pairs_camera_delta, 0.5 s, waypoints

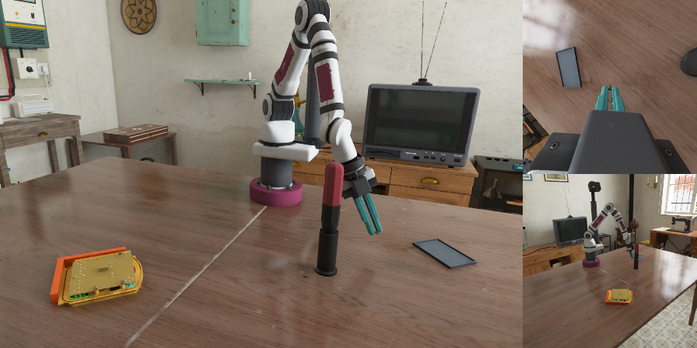R 258 124 805, 41 89 20, -91 41 3, 6. Camera 416, 2 -95 -30

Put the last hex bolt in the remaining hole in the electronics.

position x=-115 y=-6 z=-16 rotation rx=+8.4 ry=+32.3 rz=-8.8 grip=-6
